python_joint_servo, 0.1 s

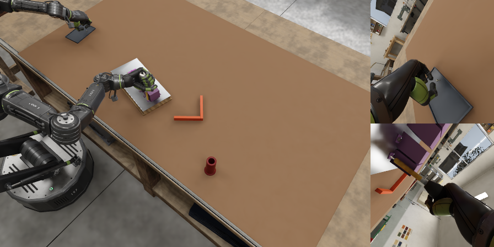R joints 67 81 -87 111 -13 -73 15, 494 -572 926, 20 -98 -3, 98 20 -5, 0, tips 35 63 103, 20 36 70, 5 35 70, -9 31 65, -22 31 61. L joints 79 27 -91 80 43 -63 51, 633 125 780, 8 20 -98, -98 19 -4, 0, tips 17 -36 106, 18 -58 108, 7 -44 74, -10 -40 66, -21 -39 60. Torso joints 308. Base. Camera -36 -1171 1863, 42 35 -84, 64 -77 0
right.servo_j([1.174, 1.421, -1.513, 1.944, -0.222, -1.267, 0.270])
right.gripper.move(0.000)
right.move_thumb(0.035, 0.063, 0.103)
right.move_index(0.020, 0.036, 0.070)
right.move_middle(0.005, 0.035, 0.070)
right.move_ring(-0.009, 0.031, 0.065)
right.move_little(-0.022, 0.031, 0.061)
left.servo_j([1.385, 0.470, -1.591, 1.393, 0.757, -1.102, 0.884])
left.gripper.move(0.000)
left.move_thumb(0.017, -0.036, 0.106)
left.move_index(0.018, -0.058, 0.108)
left.move_middle(0.007, -0.044, 0.074)
left.move_ring(-0.010, -0.040, 0.066)
left.move_little(-0.021, -0.039, 0.060)
torso.move(0.308)
base.move(0.000, 0.000, 0.000)

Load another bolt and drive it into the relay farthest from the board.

right.servo_j([1.172, 1.420, -1.513, 1.941, -0.218, -1.263, 0.274])
right.move_thumb(0.034, 0.066, 0.102)
right.move_index(0.021, 0.044, 0.056)
right.move_middle(0.005, 0.043, 0.057)
right.move_ring(-0.010, 0.041, 0.055)
right.move_little(-0.020, 0.041, 0.051)
left.move_thumb(0.018, -0.036, 0.106)
left.move_ring(-0.010, -0.040, 0.065)
left.move_little(-0.021, -0.040, 0.059)
